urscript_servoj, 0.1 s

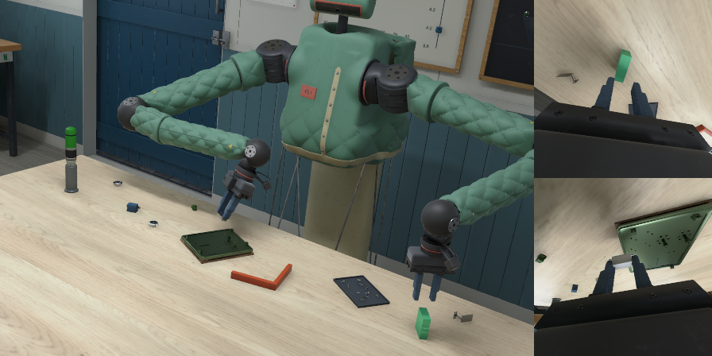R joints 67 33 -92 128 44 -105 118, 579 -46 76, 38 -22 -90, 44 90 -3, 31. L joints 61 81 -73 102 83 -80 -122, 655 639 101, -1 -1 -100, 61 -79 0, 31. Torso joints 670. Base. Camera 2083 1066 898, -79 -51 -35, -57 82 9
servoj([1.1746, 0.5734, -1.6049, 2.2393, 0.7706, -1.8357, 2.0608]) # right
rq_move(184) # right
servoj([1.0608, 1.4189, -1.2719, 1.7753, 1.4563, -1.3889, -2.1316]) # left
rq_move(183) # left
set_torso([0.670])
set_base([0.000, 0.000, 0.0000])

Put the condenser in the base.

servoj([1.2319, 0.4780, -1.7264, 2.2071, 0.6621, -1.8644, 2.1632]) # right
rq_move(193) # right
servoj([1.0463, 1.4079, -1.2850, 1.7515, 1.4401, -1.3673, -2.2107]) # left
set_torso([0.669])
set_base([0.000, 0.000, -0.0002])
